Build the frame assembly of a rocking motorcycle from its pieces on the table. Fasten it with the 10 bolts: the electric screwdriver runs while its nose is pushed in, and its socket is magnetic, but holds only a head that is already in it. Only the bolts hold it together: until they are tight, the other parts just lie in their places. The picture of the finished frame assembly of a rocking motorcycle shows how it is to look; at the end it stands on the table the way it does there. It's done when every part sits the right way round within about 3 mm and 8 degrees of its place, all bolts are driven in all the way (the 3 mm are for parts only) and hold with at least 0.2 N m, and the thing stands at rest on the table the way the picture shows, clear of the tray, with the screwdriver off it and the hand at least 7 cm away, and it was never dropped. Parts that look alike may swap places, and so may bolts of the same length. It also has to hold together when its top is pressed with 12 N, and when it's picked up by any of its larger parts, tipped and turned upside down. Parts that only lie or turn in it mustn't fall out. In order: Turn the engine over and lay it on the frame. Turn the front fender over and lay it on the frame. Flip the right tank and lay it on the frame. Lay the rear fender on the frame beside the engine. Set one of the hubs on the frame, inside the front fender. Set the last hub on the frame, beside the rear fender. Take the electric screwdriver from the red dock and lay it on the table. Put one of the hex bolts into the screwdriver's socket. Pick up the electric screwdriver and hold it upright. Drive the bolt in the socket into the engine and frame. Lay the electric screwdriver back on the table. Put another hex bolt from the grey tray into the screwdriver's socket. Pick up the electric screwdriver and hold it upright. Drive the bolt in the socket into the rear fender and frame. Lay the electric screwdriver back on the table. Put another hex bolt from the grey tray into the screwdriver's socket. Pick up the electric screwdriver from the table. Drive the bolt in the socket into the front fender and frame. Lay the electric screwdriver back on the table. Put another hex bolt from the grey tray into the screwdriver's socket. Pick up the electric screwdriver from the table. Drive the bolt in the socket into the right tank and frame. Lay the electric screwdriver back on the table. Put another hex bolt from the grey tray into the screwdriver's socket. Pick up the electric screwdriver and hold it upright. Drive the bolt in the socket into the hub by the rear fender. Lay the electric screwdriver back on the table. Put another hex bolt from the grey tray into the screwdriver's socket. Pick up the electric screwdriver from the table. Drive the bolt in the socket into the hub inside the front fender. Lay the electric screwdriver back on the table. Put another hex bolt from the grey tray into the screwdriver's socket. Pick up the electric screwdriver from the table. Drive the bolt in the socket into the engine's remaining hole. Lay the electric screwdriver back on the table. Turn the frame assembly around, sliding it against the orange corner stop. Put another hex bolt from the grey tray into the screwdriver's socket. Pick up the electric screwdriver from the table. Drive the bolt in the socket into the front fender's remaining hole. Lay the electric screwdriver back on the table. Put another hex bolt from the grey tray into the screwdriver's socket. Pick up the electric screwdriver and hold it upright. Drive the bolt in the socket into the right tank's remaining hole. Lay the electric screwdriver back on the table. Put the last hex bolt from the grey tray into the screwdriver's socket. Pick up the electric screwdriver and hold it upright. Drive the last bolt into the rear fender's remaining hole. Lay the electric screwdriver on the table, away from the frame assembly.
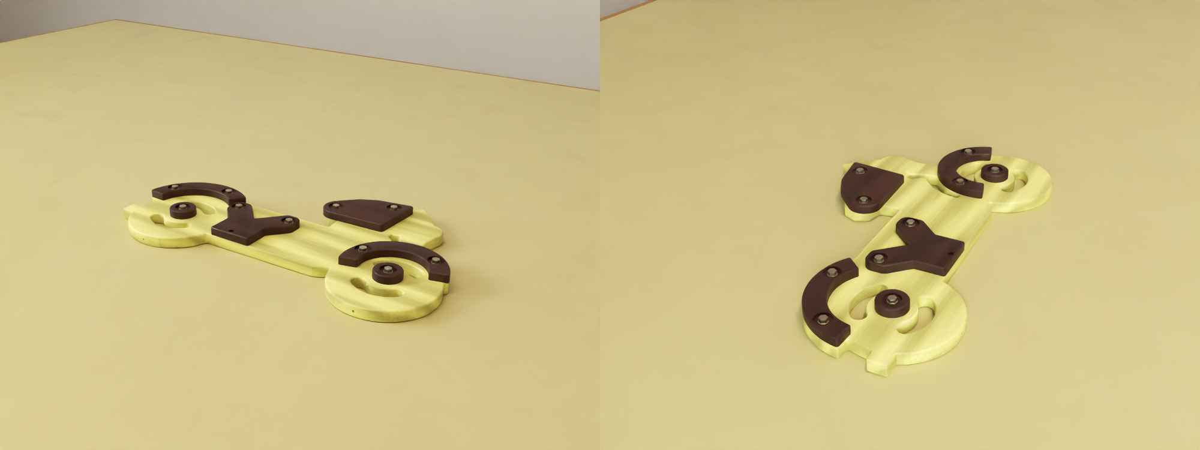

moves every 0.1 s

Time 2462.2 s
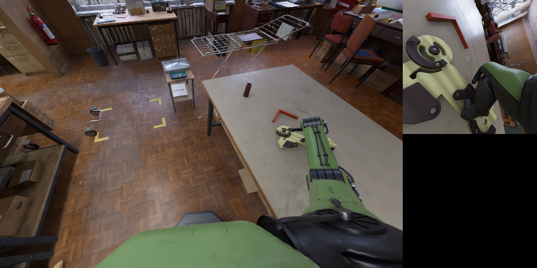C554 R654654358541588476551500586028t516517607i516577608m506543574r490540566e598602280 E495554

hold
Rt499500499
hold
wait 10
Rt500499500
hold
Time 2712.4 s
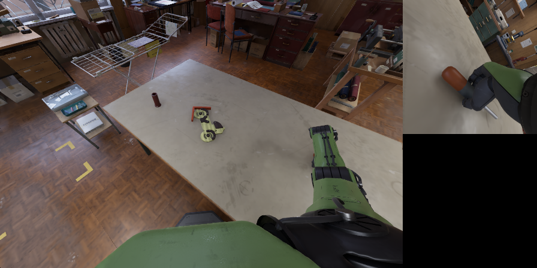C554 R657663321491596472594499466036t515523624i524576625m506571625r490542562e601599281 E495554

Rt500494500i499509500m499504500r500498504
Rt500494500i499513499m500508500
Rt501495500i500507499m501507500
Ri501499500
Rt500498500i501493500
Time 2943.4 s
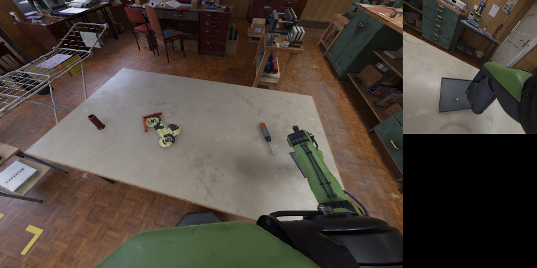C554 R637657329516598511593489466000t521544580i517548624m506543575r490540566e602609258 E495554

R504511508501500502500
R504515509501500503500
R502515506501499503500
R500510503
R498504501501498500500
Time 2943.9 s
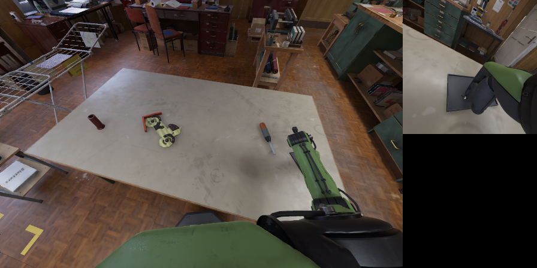C554 R638663332511599512594493467000t521544580i517548624m506543575r490540566e599610261 E495554

R498500501501498500500
R498500501500497500500
R497500501500497500500
R497500501500497500500
R497500501500497500500
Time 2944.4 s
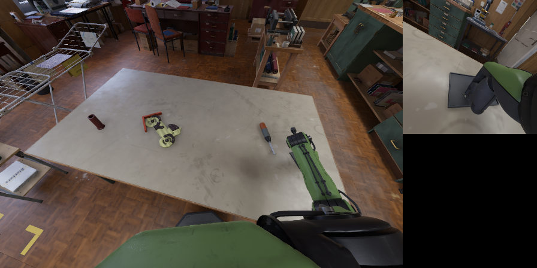C554 R637664332511599513596493471000t521544580i517548624m506543575r490540566e600611260 E495554

R497500501500497500500
R497500500500497500500
R497500501500497500500
R497500502500497500500
R497500502500497500500
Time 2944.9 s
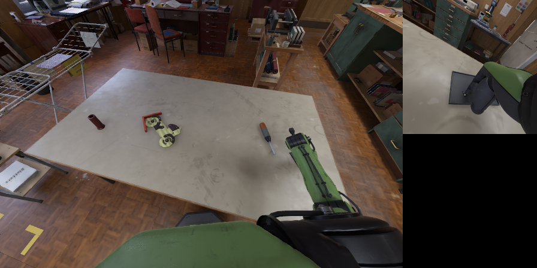C554 R635664333510599514597493477000t521544580i517548624m506543575r490540566e600611259 E495554

R497500501500497500500
R498500501500497500500
R498500502500498500500
R498500502500498500500
R498500502500497500500
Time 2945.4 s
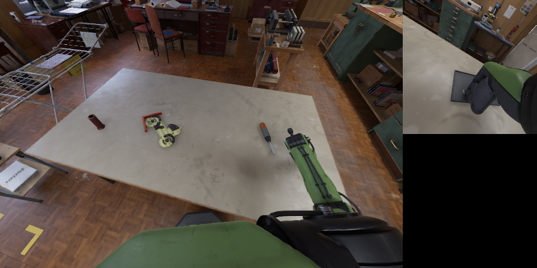C554 R634664334509599514598494481000t521544580i517548624m506543575r490540566e600611258 E495554

R498500502500497500500
R499500503500497500500
R499500503500497500500
R499500503500497500500
R498500503500497500500
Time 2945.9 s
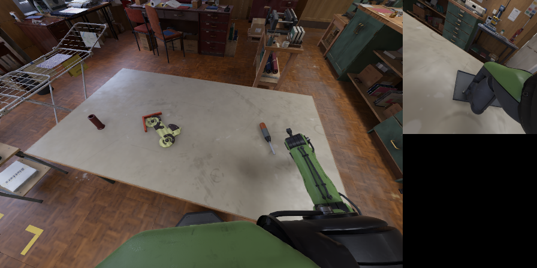C554 R634664335508599514599494487000t521544580i517548624m506543575r490540566e600611258 E495554

R499500503500497500500i500499500
R499500503500497500500i499503501
R499500503500497500500i500502501
R500500504500497500500i500501501
R500500504500497500500
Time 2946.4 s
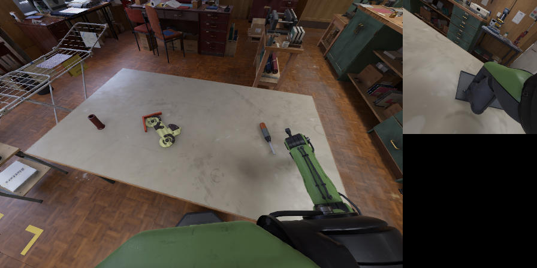C554 R633664337508599515599494492000t521544580i517550625m506543575r490540566e600611258 E495554

R501500505500497500500i500497499
R502500506i500499500
R503499506500498500500
R504499506500498500500
R505499506
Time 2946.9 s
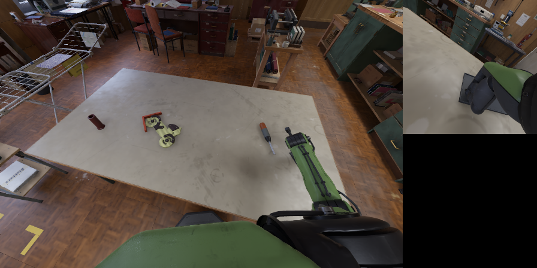C554 R634664340507599515600494496000t521544580i517548624m506543575r490540566e600611260 E495554

R506500505
R507500503500501500500
R505495501500501499500
R502488499500501498500
R500482494500501497500
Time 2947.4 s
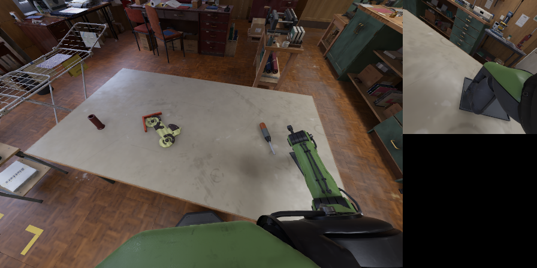C554 R637662341508599515600493496000t521544580i517548624m506543575r490540566e600610261 E495554

R500479488499501495500
R501479486499501495500
R500481487499501495500
R500488492499501497500
hold
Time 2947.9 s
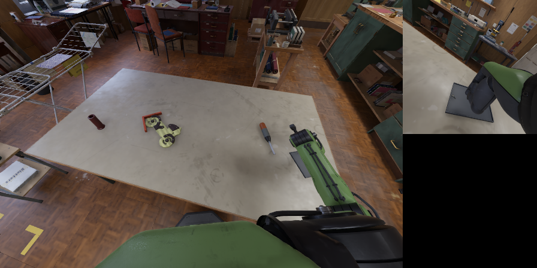C554 R637652335516598514599485494000t521544580i517548624m506543575r490540566e605606256 E495554

R500500499
hold
hold
hold
hold
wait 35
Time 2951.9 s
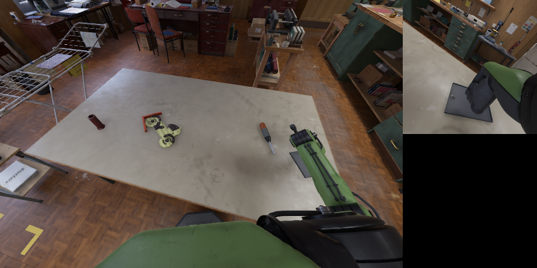C554 R637652335516598513599485494000t521544580i517548624m506543575r490540566e605606256 E495554

R498500500498496500500
R496500500496493499500
R495500500494489499500
R494500500493487498500
R493500500493485498500
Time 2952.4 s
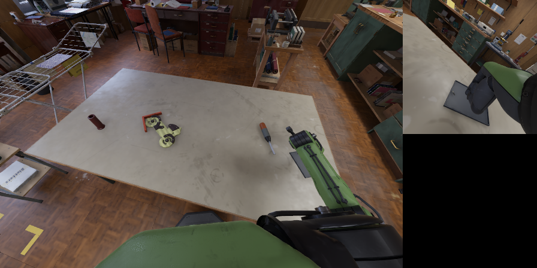C554 R635652335517598507598483512000t521544580i517548624m506543575r490540566e606606254 E495554

R492500500492485498500
R492500500492484497500
R492500499492484497500
R492500499492484497500
R492500499492485497500
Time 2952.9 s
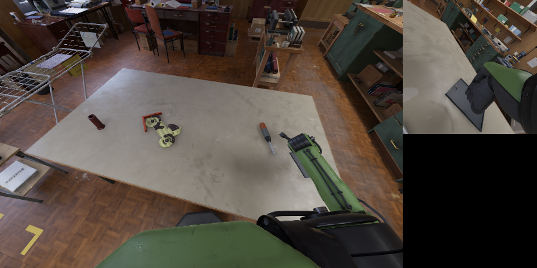C554 R632652334520598499590482539000t521544580i517548624m506543575r490540566e607606251 E495554

R492501500492485497500
R492501500493485497500
R491501499493485497500
R492501498492485496500
R492501498492484496500
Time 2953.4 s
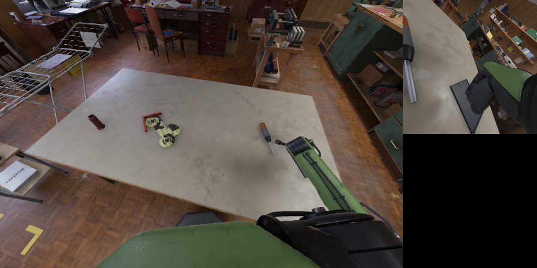C554 R628652333528596492575484564000t521544580i517548624m506543575r490540566e608605248 E495554

R491501498492484496500
R491501498493485496500
R491502499493485496500
R491503498493485496500
R491502499493485495500
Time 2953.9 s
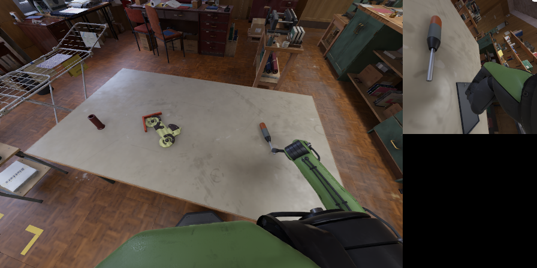C554 R624653332540591488550489586000t521544580i517548624m506543575r490540566e609605244 E495554

R492502498493485495500
R492502498494486495500
R493501499495488496500
R494501499496492497500
R496501500498496499500
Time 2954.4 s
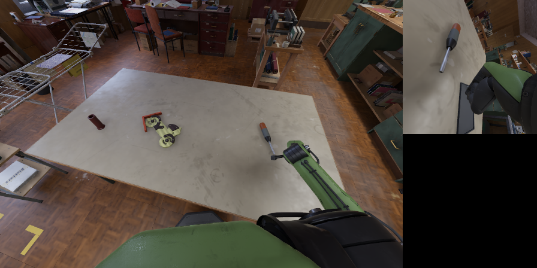C554 R621653331549587489531495595000t521544580i517548624m506543575r490540566e609604242 E495554

hold
R500500500
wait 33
Rt500500501i500502501
Rt499500513i498514503
Rt497486535i497532504
Rt495459542i498543502
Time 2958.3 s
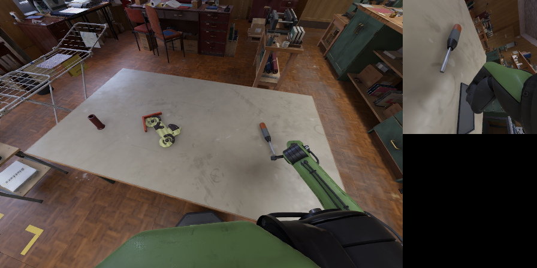C554 R621654331548587489531495595000t520543596i516560628m506543575r490540566e609604242 E495554

Rt496447528i500541498
Rt497458508
Rt499481498i500516496
Rt500493498
Rt500497499
